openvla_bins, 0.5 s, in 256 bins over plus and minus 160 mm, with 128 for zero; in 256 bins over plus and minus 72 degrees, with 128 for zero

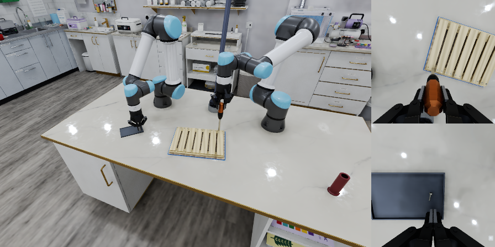R -306 27 1260, 3 80 60, 93 -24 27, 0. L 207 -103 1112, 3 81 59, -99 10 -8, 29. Camera 805, -3 -80 -60

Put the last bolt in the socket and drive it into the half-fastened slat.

128 128 128 128 128 128 0 128 130 129 128 128 128 30
